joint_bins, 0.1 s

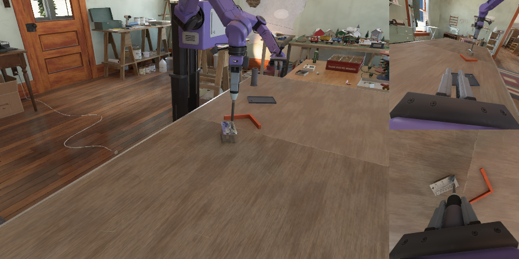R joints 144 29 -18 86 2 -59 -28, 489 -512 208, 0 0 -100, -36 93 1, 34. L joints 51 70 92 109 22 -38 54, 461 132 149, 34 -93 -11, -94 -34 0, 16. Torso joints 768. Base. Camera 920 -1443 524, -50 74 -45, 83 55 0

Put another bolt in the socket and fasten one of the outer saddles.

128 128 128 128 128 128 128 2 128 128 128 128 128 128 128 42 128 128 128 128
